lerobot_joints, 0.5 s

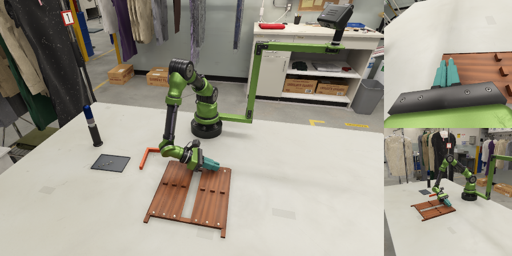R joints 14 45 -1 117 31 89 -10, 308 98 36, -19 88 -44, 98 21 1, 6. Camera 987 174 691, -80 -21 -56, -24 97 -2
{"j1.pos": 13.9, "j2.pos": 44.8, "j3.pos": -1.4, "j4.pos": 116.9, "j5.pos": 31.3, "j6.pos": 88.5, "j7.pos": -9.6, "grip.pos": 6}

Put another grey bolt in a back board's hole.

{"j1.pos": 13.6, "j2.pos": 45.1, "j3.pos": -1.3, "j4.pos": 117.1, "j5.pos": 31.9, "j6.pos": 88.0, "j7.pos": -9.7, "grip.pos": 0}
